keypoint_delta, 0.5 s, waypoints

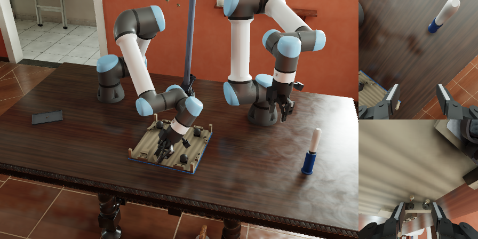R -81 1039 1257, -53 84 -13, 24 0 -97, 46. L 380 779 1198, 0 100 1, 43 1 -90, 63. Camera 1075, 0 56 83, 100 -1 0

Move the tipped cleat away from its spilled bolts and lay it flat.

R495485500508503492502503512 L500500500
